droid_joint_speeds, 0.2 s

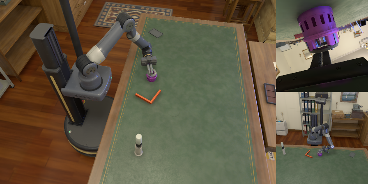R joints -47 63 81 -60 96 149, 461 145 82, 31 -93 -21, 95 31 2, 6. Torso joints 430. Base. Camera 555 -859 1205, -11 58 -80, 98 19 0

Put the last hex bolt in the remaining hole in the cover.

[0.02, 0.01, -0.03, -0.02, 0.00, -0.02, 1.00, 0.000, 0.000, 0.000, 0.00]
